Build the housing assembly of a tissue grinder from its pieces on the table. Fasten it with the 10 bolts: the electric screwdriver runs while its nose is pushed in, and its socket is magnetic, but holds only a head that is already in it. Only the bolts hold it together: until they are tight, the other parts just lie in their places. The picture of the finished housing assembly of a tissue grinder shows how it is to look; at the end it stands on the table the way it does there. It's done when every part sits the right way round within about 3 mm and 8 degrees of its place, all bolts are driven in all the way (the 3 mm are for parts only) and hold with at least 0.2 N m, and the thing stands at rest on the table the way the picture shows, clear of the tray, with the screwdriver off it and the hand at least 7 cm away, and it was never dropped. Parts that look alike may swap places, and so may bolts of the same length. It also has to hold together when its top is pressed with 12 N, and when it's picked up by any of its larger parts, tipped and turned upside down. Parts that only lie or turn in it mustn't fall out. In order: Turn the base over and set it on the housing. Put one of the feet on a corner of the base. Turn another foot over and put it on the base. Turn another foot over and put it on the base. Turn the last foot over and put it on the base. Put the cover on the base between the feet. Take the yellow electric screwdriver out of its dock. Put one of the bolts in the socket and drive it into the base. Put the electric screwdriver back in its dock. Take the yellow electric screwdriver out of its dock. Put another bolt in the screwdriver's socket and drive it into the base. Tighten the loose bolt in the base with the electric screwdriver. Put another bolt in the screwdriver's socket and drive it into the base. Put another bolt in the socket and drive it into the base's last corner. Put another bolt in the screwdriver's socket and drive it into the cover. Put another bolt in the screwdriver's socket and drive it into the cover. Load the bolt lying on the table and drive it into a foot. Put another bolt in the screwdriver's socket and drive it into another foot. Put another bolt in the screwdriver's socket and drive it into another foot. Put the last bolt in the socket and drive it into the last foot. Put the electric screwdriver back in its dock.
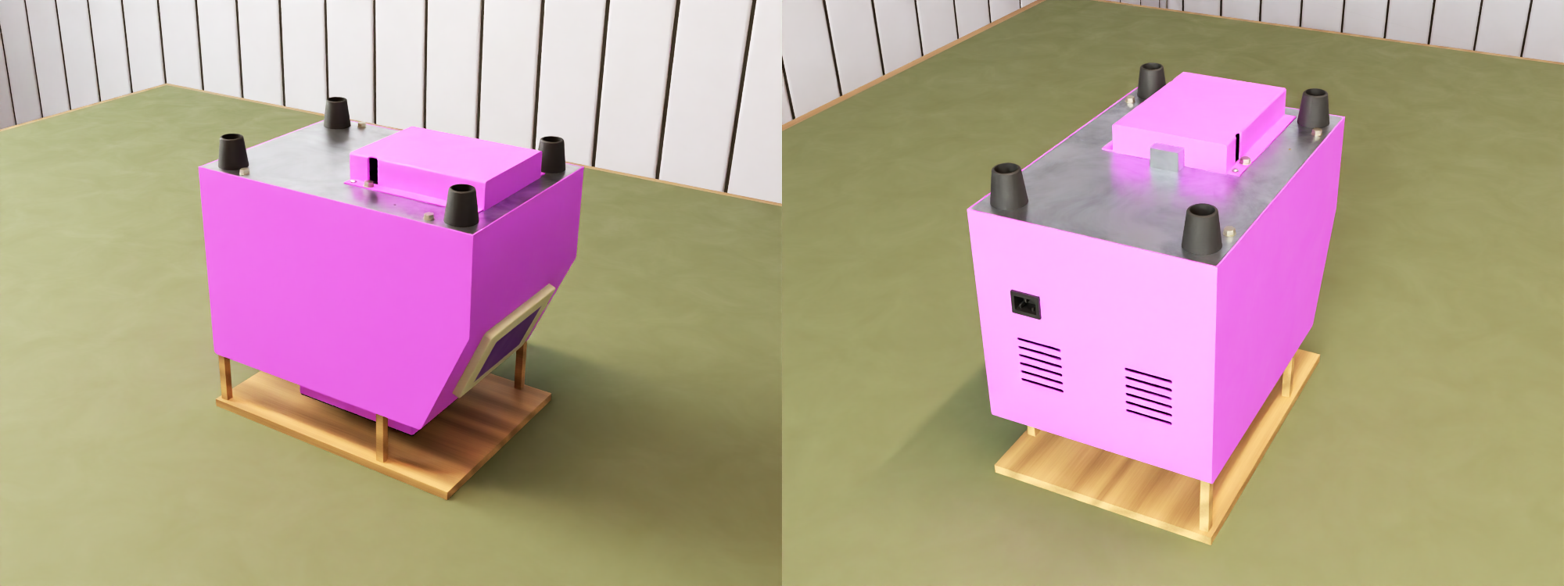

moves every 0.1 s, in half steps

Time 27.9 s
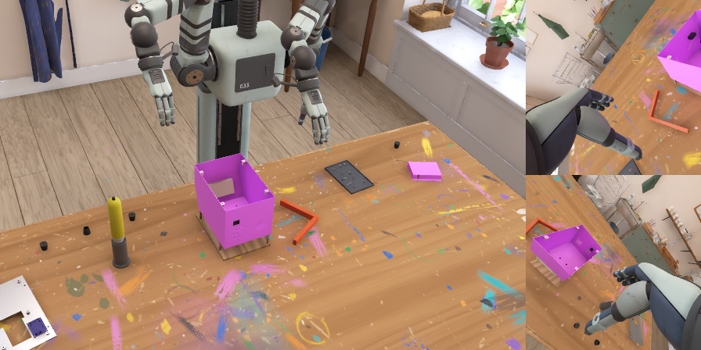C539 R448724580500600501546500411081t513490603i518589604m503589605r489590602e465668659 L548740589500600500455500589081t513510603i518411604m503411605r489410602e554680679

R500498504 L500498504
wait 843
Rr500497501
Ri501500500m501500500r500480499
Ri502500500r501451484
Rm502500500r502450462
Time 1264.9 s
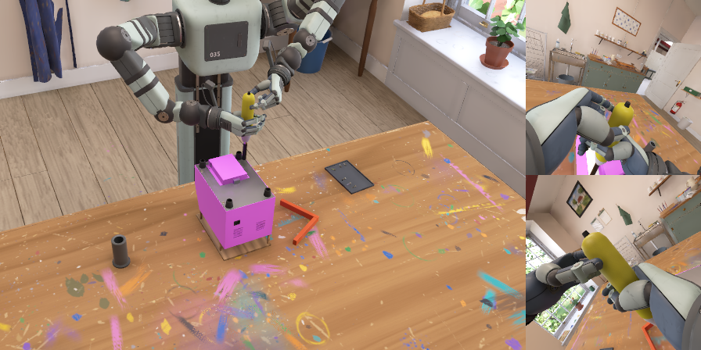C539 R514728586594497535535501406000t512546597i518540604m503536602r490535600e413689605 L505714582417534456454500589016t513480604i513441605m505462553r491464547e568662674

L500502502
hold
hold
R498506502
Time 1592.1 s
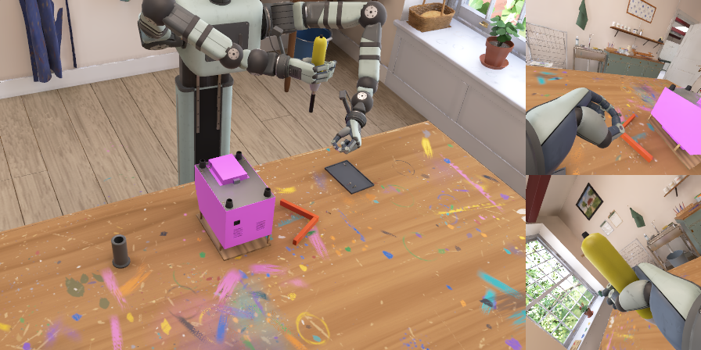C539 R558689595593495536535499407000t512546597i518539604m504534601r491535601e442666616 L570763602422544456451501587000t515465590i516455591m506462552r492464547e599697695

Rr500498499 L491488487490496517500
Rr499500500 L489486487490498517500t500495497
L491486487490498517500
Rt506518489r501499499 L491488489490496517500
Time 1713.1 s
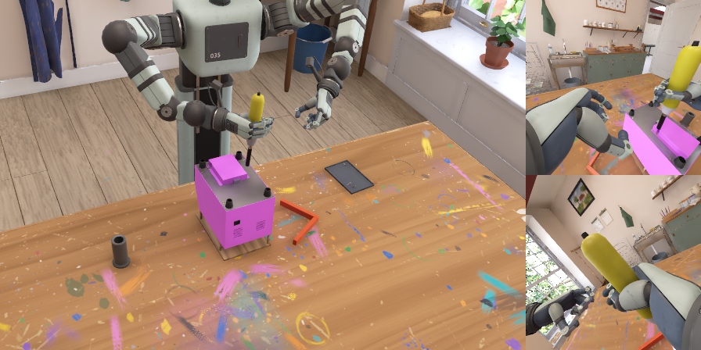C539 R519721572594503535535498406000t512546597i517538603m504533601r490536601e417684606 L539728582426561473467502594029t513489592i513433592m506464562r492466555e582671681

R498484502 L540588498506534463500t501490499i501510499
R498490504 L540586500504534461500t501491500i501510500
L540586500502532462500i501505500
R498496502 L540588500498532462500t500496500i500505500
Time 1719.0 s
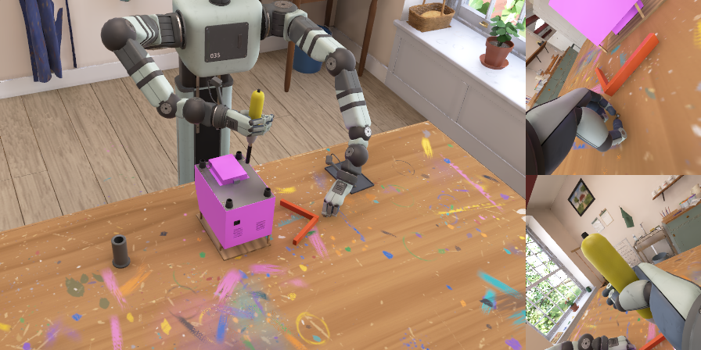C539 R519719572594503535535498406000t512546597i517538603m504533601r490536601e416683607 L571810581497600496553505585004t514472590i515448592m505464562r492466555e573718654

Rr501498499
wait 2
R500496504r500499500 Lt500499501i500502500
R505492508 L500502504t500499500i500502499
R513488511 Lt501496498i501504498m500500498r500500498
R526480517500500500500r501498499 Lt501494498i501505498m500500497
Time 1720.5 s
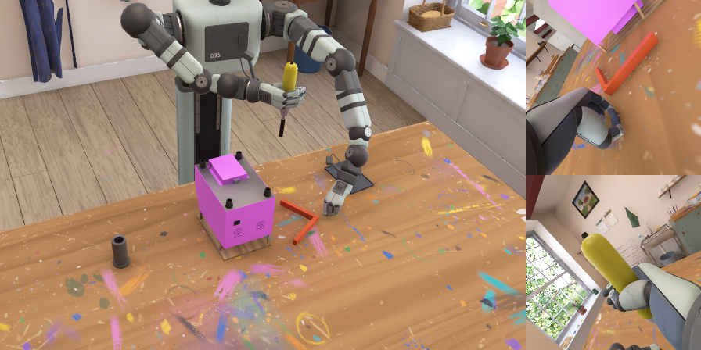C539 R541702584594498535535499406000t512546597i517538603m504533601r490536601e430673611 L571811581497600496553506585000t515466589i516455590m505464554r492466549e573719654

R550458533500500498500 Lm500499499
R550458531500500498500 Lt500496498m500499499r500499499
R548460531502500498500i498481488 Lm500499499r500499499
R541466530502500498500
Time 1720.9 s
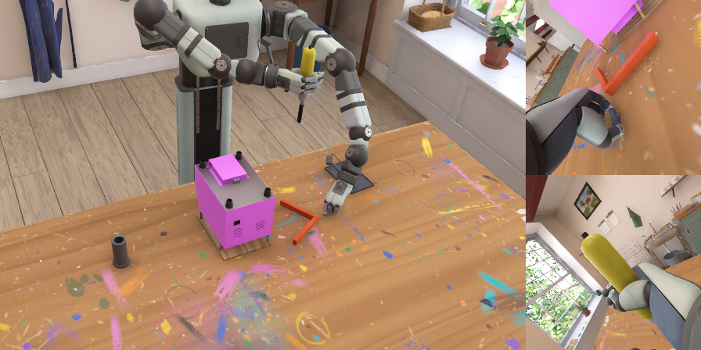C539 R552694591593496535535499407000t512546597i517538603m504533601r490536601e438669614 L571811581497600495553506585000t515466589i516455591m505463553r492465548e573718654

R535468524 Lr500499499
R524478518i498483490 Li500504498
R513486511500500500500
hold
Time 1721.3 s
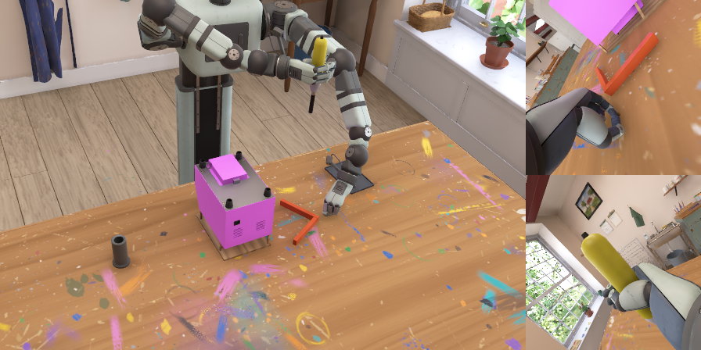C539 R558689595593495535535499407000t512546597i517537603m504533601r490536601e442667616 L571811581497600495553506585000t515466589i516455591m505462553r492464547e573718654

R498496500
hold
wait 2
L498498502
hold
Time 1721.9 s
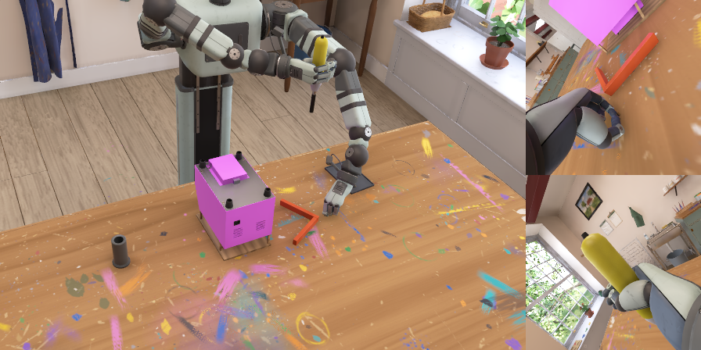C539 R558689595593495535535499406000t512546597i517537603m504533601r490536601e442667616 L571811581497600496553506585000t515466589i516455591m505462553r492464547e573718654

hold
hold
hold
L498496502t501496499
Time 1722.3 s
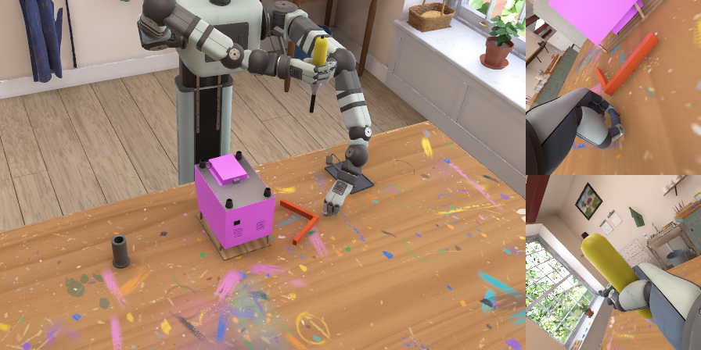C539 R558689595593495535535499406000t512546597i517537603m504533601r490536601e442667616 L571811581497600496553506585000t515466589i516455591m505462553r492464547e573718654

hold
L498496502
L498494502i501505497
L498492502t500496498
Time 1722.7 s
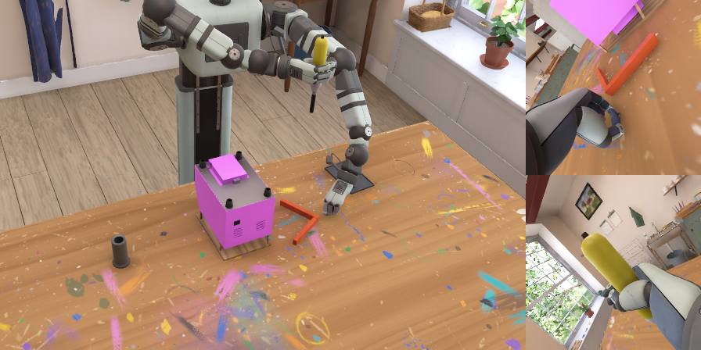C539 R558689595593495535535499406000t512546597i517537603m504533601r490536601e442667616 L571810581497600496553505585000t515466589i516455591m505462553r492464547e573718654

L498488502t500497499i501504498
L496482502t500496498
L496476502i501505497
L496472502
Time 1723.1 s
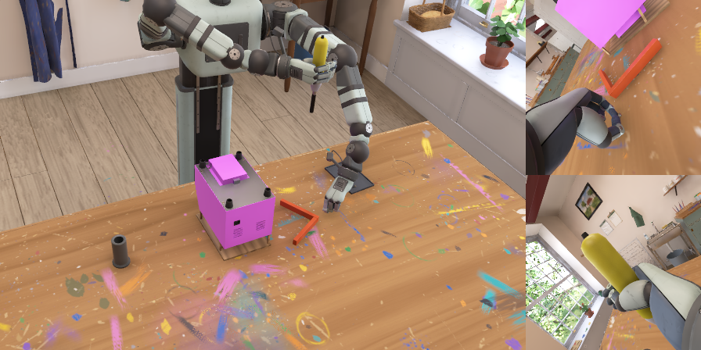C539 R558689595593495535535499406000t512546597i517537603m504533601r490536601e442667616 L571807581497600495553506585000t515466589i516455591m505462553r492464547e573714654

Rt505517490 L496470502t501495498
L498480502
hold
L498498502
hold
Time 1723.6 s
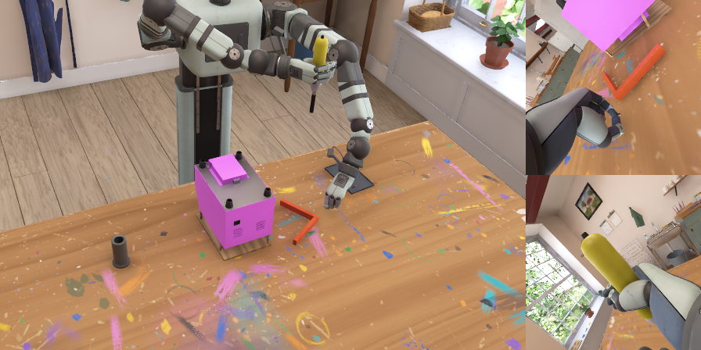C539 R558689595593495535535499406000t512546597i517537603m504533601r490536601e442667616 L571804581497600496553505585000t515465590i516455591m505462553r492464547e573711654

hold
hold
hold
hold
hold
hold
Ri498483490
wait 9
L496492502
L496484502498498500500
L496470502500496500500e507480507
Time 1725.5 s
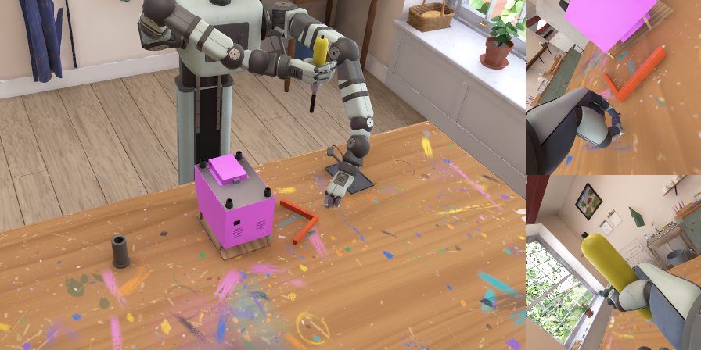C539 R558689595593495535535499406000t512546597i517538603m504533601r490536601e442667616 L571802581497600495552506585000t515465590i516455591m505462553r492464547e573709654

Re504504498 L496456502500496502500
L494446501502494504500
L494448501505490506500
L494460503505488512500
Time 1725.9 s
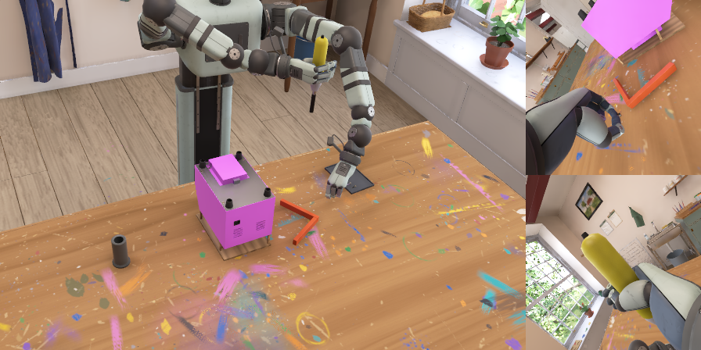C539 R558689595593495535535499406000t512546597i517538603m504533601r490536601e442667616 L570791581493600497547506588000t515465590i516455591m505462553r492464547e575701656

L496468502506488515500
L498478502508488517500
L498480502510488517500
L498482504510488517500
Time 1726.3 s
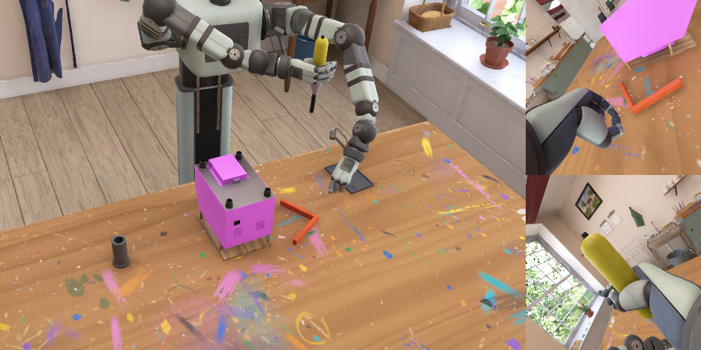C539 R558689595593495535535499406000t512546597i517538603m504533601r490536601e442667616 L570787581480598502538506592000t515465590i516455591m505462553r492464547e577700658

L496482504508488517500
L496484504506488517500
L496484502506488517500
L496484502506488517500
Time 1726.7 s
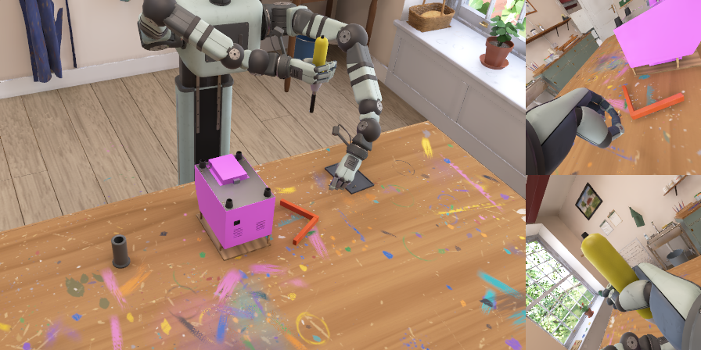C539 R558689595593495535535499406000t512546597i517538603m504533601r490536601e442667616 L569784582467594505529505596000t515465590i516455591m505462553r492464547e579701660

L496484504506490517500
Ri498484491 L497486506504490518500t500495497
L497486506504490516500
L496484504504490516500
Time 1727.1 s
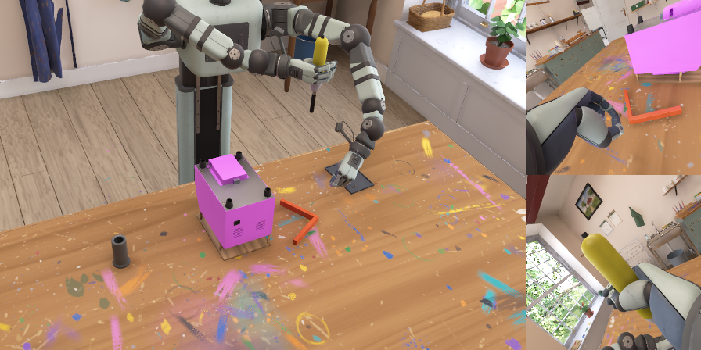C539 R558689595593495535535499406000t512546597i517538603m504533601r490536601e442667616 L569781582455589505520505598000t515465590i516455591m505462553r492464547e582702663

Ri498483490 L494484503504490516500
L494484505504488518500
L496486504504490516500
L496486504504490516500
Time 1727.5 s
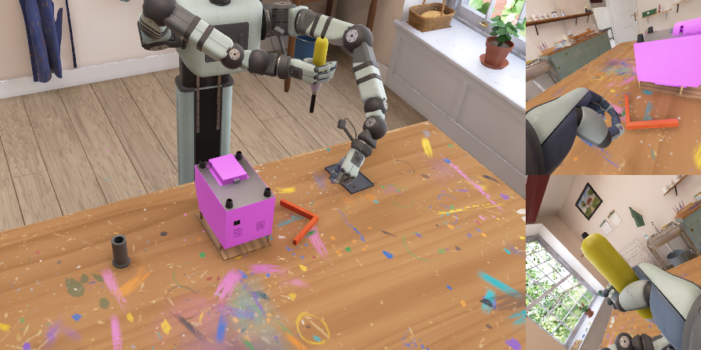C539 R558689595593495535535499406000t512546597i517538603m504533601r490536601e442667616 L568778583444583504512504599000t515465590i516455591m505462553r492464547e584703665

L496486504502490514500
L494488505502492514500
L496488504502492514500
L496488504502492514500
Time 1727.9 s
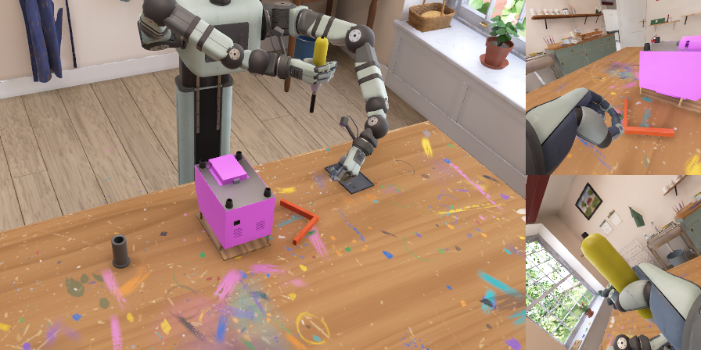C539 R558689595593495535535499406000t512546597i517538603m504533601r490536601e442667616 L567775583435576501505503600000t515465590i516455591m505462553r492464547e587704668

L496488504502492514500
L496488504502490514500
L494488505500490514500
L495488507500492514500
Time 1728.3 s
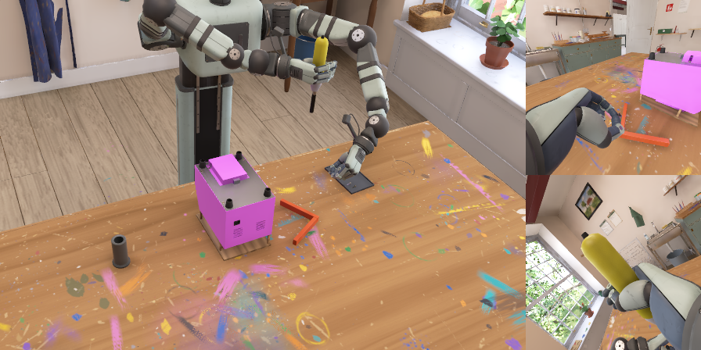C539 R558689595593495535535499406000t512546597i517538603m504533601r490536601e442667616 L567773584428569496498503600000t515465590i516455591m505462553r492464547e589706671

L496488504500492514500
L496488504501492512500
L496488504501492512500
Ri498484491 L494488505499492512500
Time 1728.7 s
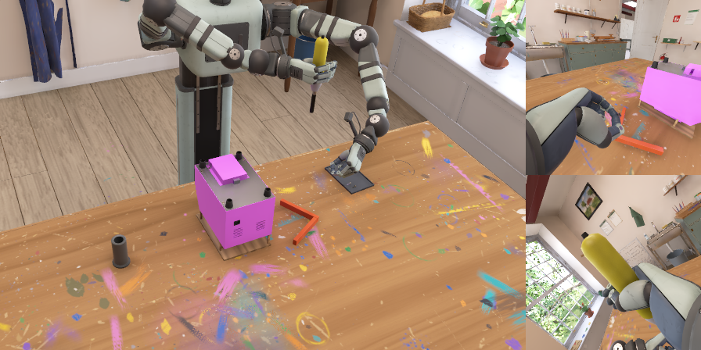C539 R558689595593495535535499406000t512546597i517538603m504533601r490536601e442667616 L566770584422562492492502600000t515465590i516455591m505462553r492464547e591707673

L496490504497492512500
L496490504497492512500
L494488505499492512500
L494488505499494512500
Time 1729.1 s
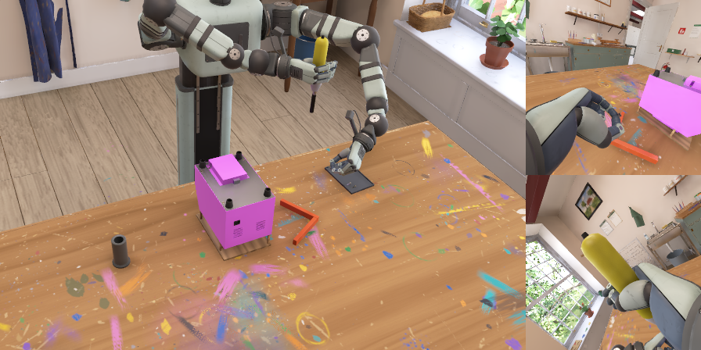C539 R559689595593495535535499406000t512546597i517538603m504533601r490536601e442667616 L566768584417554487486502599000t515465590i516455591m505462553r492464547e592708676

L494490505497494512500
L494490505497492512500
L496488504499492512500
L497490506499492512500
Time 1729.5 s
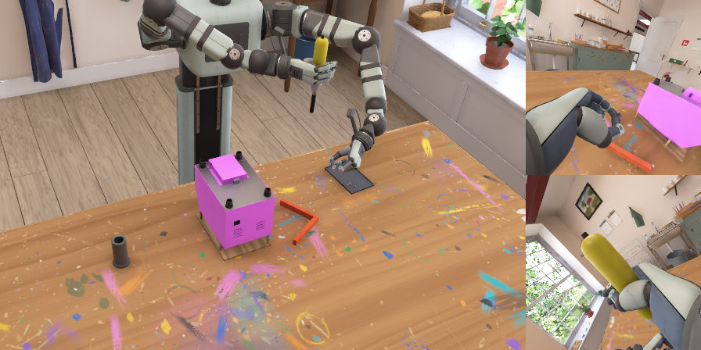C539 R558689595593495535535499406000t512546597i517538603m504533601r490536601e442667616 L566766585413546482480502598000t515465590i516455591m505462553r492464547e594710678

L495490507497492510500
Rt505517489 L494490505497494510500
L494490505497494512500
L496490502497492512500
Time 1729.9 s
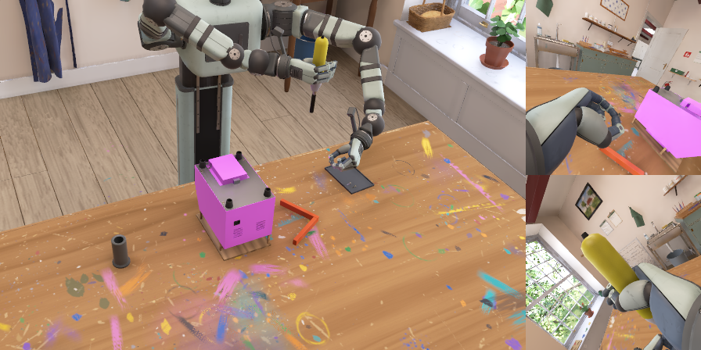C539 R558689595593495535535499406000t512546597i518538603m504533601r490536601e442667616 L565764585410537476475501597000t515465590i516455591m505462553r492464547e595712681

L496490504497492510500
L494490505497494510500
L496488504497494510500
L496490504497492510500
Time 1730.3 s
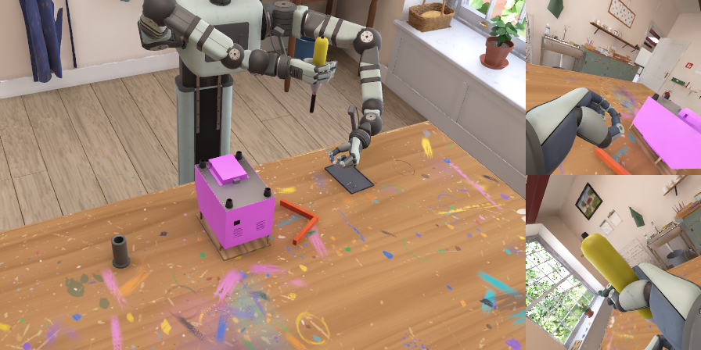C539 R558689595593495535535499406000t512546597i517538603m504533600r490536601e442667616 L565762585409530471470501595000t515465590i516455591m505462553r492464547e596713683

L494492505495492511500
Rr501498499 L494490505495494511500
L496488504495494511500
L494490505497492512500
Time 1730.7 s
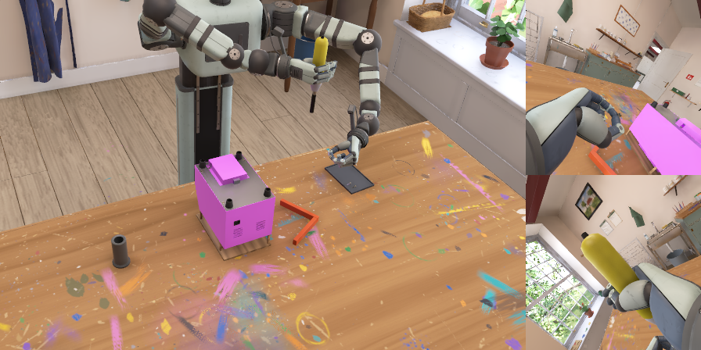C539 R558689595593495535535499406000t512546597i517538603m504533600r491535601e442667616 L564760586409521465465501593000t515465590i516455591m505462553r492464547e597715685

Ri498483490r500499499 L492490505497492512500
L494490505495492511500
L494490505495494511500
L494490505497494510500
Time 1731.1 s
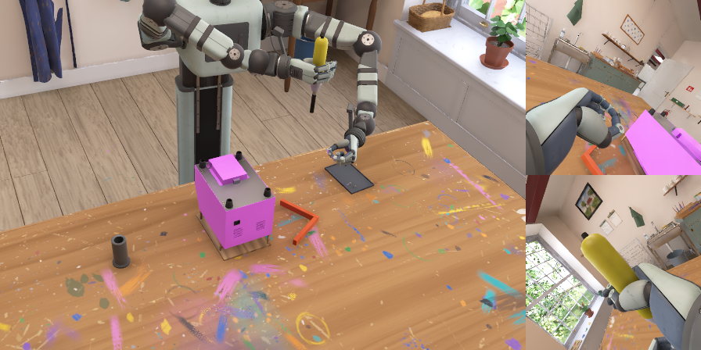C539 R558689595593495535535499406000t512546597i517538603m504533600r490535600e442667616 L564758586409512460460500591000t515465590i516455591m505462553r492464547e597717687

L494490505495494511500
Ri498484491 L494492505495492511500
L494492505495492509500
L494490503495494509500
